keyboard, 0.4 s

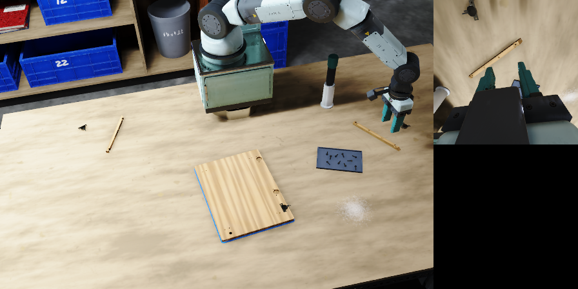R 506 1077 1123, 0 100 0, 27 0 -96, 46. Camera 1173, -5 71 70, 100 6 0

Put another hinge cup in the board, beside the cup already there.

> d69 f5 w47 e1
